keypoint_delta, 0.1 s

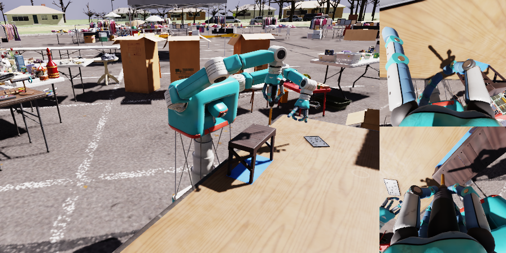R 392 369 1233, 0 100 0, -80 0 59, 28, tips 0 -20 122, 20 0 123, 0 21 122, -20 0 122. L 618 567 1439, -27 93 -26, 57 -6 -82, 7, tips 0 10 111, 92 0 112, 0 -10 111, -96 0 109. Base. Camera 722, -1 38 93, 100 2 0

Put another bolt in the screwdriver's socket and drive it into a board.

R499508497488499509512499490t501523487i467496478m508469480r526496485 L517524496531512523530512534t500501500i503500497m500498500r499500500
